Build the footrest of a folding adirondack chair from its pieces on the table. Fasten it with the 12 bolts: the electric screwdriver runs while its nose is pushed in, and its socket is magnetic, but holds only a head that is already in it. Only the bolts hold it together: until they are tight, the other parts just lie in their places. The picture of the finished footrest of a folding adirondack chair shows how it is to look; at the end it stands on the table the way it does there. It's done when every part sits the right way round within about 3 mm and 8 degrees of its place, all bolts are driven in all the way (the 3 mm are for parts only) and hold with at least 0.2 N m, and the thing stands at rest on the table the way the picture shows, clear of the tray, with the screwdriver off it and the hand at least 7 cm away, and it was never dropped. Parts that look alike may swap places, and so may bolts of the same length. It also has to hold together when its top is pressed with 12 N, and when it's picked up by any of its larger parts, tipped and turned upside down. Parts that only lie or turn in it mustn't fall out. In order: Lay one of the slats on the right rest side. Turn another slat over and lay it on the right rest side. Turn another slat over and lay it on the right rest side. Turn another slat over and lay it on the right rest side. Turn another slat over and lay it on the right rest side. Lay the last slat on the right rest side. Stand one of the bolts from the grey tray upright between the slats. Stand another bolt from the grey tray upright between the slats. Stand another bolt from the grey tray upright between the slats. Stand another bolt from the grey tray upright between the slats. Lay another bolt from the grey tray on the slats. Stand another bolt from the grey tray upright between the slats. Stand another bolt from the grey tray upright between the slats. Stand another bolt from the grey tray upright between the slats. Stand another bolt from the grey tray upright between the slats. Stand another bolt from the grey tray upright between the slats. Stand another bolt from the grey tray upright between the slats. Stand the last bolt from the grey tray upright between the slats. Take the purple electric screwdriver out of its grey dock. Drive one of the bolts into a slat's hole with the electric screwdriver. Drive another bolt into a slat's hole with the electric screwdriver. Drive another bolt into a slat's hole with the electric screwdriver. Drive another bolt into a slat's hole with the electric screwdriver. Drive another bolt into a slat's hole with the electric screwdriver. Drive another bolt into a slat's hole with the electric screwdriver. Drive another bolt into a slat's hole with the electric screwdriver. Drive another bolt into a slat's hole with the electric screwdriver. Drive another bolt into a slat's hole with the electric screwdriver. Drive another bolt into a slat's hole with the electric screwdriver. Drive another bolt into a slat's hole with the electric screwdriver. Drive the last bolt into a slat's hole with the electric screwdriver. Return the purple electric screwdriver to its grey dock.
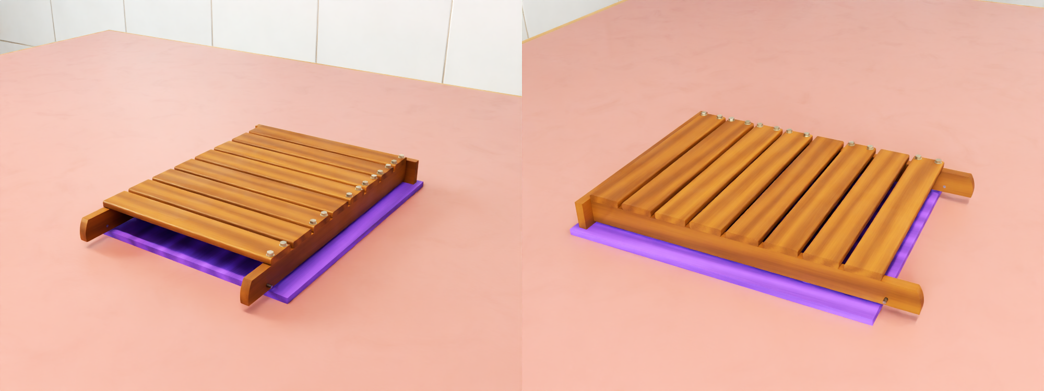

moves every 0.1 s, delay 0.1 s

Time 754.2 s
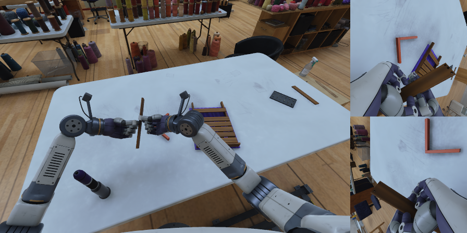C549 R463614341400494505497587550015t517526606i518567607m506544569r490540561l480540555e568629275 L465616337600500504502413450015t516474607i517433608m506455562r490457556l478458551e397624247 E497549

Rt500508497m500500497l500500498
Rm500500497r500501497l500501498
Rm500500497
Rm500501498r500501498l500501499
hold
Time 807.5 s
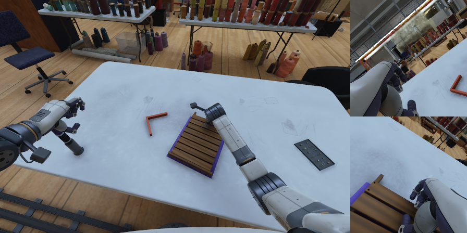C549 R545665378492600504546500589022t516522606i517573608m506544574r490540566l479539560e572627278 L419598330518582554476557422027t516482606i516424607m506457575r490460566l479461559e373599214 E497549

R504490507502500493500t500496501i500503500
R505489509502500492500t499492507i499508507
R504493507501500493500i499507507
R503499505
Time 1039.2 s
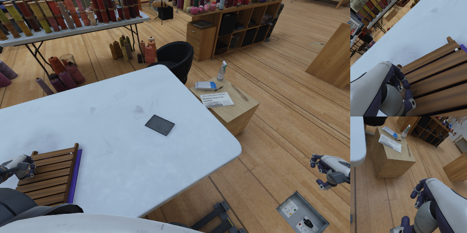C549 R628640297500600500521500598027t516518607i516576607m506544575r490540566l479539559e619601191 L347662307499600503544503410000t518462604i519444606m507457570r490460562l479461556e393610209 E512549

L501510500i499496502
L500508499m500500502r500500502l500500502
L500505499
hold
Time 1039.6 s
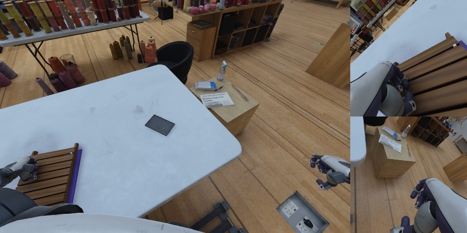C549 R628641297500600500521500598027t516518607i516576607m506544575r490540566l479539559e619601191 L347664307499600503544503410002t517465606i518440608m506456573r490459566l479461559e394611209 E512549

Lm500500501
hold
Lt500497499i500502499m500500499r500500499
Lt501495498i501505498m500500497r500500497l500500498
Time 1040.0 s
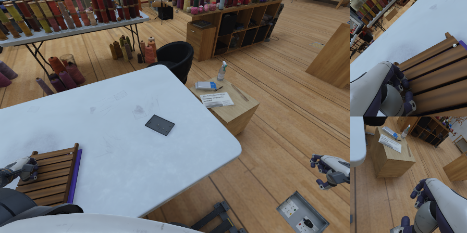C549 R628641297500600500521500598027t516518607i516576607m506544575r490540566l479539559e619601191 L347664307499600503544504410002t517465606i518440607m506457574r490460566l479461559e394611210 E512549

Lt501494498i501506498l501500497
L500500500m500500497r500500497
Lt500497499m500500497r500500497l501499497
Li500502500m500500497r500500497
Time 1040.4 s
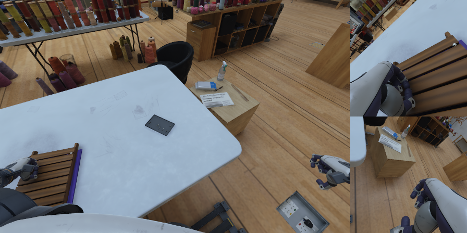C549 R628640297500600500521500598027t516518607i516576607m506544575r490540566l479539559e619601191 L347665307499600503544503410000t518460604i519445606m507457570r490460562l479461557e394611209 E512549

Lt500497499i500503499m500500497r500500497l500500498
Lm500500497r500500497l500500498
Lt500500501i500500501m500500497l500500498
L500500501t500502502i500498502m500499499r499499499l500499499
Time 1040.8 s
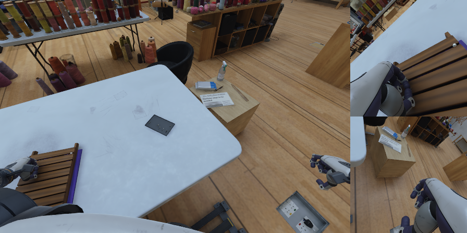C549 R628640297500600500521500598027t516518607i516576607m506544575r490540566l479539559e619601191 L347665307499600503544503410000t518459605i519446606m507457566r491460558l479460553e394611209 E512549

Lm500500503r499499502l500500502
Lt500500501i500500501m500500505r500500504l500500504
L499501499t500497499i500503499l500500503
Lt500495498i500504498m500500499r500499500l500500499
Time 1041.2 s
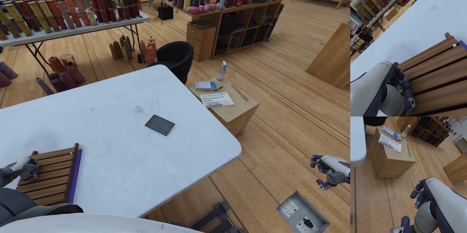C549 R628641297500600500521500598027t516518607i516576607m506544575r490540566l479539559e619601191 L347664307499600503544503410000t518460606i519446607m507456570r490459562l479460556e394611210 E512549

L500502499m500500497r500499497
Lt500497499l500499498
Lt500498499
L500501500
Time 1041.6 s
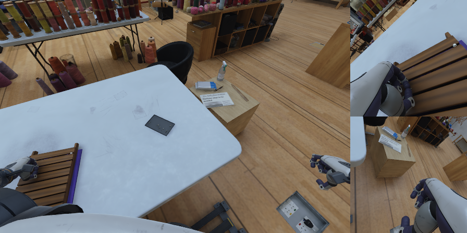C549 R628641297500600500521500598027t516518607i516576607m506544575r490540566l479539559e619601191 L347665307499600503544504410000t518459605i519446607m507456567r490458559l478459554e394611210 E512549

L500499500
L500496500
L500493500r500500501
L500491500t500497499
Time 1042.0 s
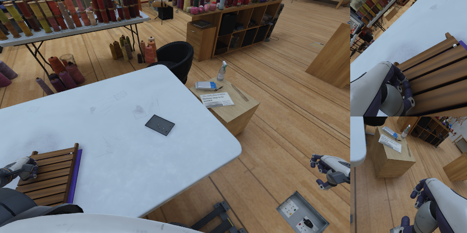C549 R628640297500600500521500598027t516518607i516576607m506544575r490540566l479539559e619601191 L347663307499600503544503410000t518459605i519446607m507456567r490458559l478459554e394611209 E512549

L500492500m500499499r500500499
L500493500t501496498i501504498m500499498r500499498l500500499
Lt501495497i501505497l500500498
Lm500500498r499499498
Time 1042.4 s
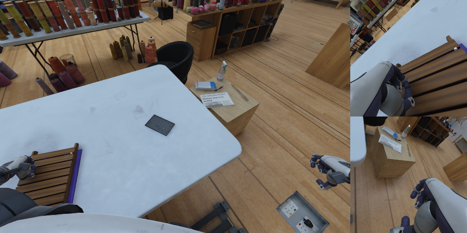C549 R628640297500600500521500598027t516518607i516576607m506544575r490540566l479539559e619601191 L347661307499600503544503410000t518459606i519446607m507455565r490458558l478459553e393610209 E512549

Lm500500498l500499498
Lr500499498
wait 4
Lm500499499
hold
hold
hold
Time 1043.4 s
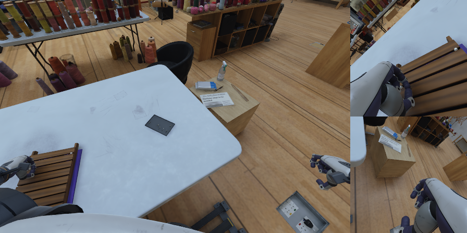C549 R628640297500600500521500598027t516518607i516576607m506544575r490540566l479539559e619601191 L347661307499600503544503410000t518459606i519446607m507455562r490457556l478458551e393610209 E512549

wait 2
L500496501
L500489501
L502486500498502504500
L504490499496504509500
L507497498494507514500
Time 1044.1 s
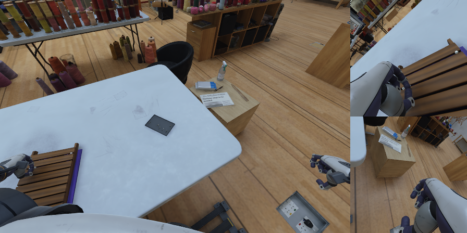C549 R628640297500600500521500598027t516518607i516576607m506544575r490540566l479539559e619601191 L348657307496600502543503410000t518459606i519446607m507455562r490457556l478458551e392609208 E512549

L508502498492508516500
L508504497492508517500
L507504498493508516500
L505503498494507514500
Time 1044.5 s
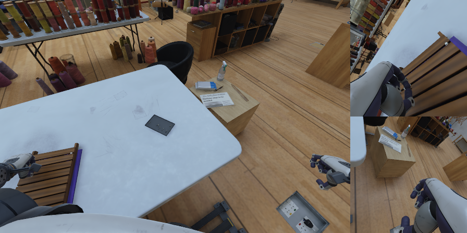C549 R628640296500600500521500598027t516518607i516576607m506544575r490540566l479539559e619601191 L350657305474596494532502405000t518459606i519446607m507455562r490457556l478458551e394609206 E512549

L504502498495506511500
L503503498496504508500
L502502499497502505500
L501501500499501503500
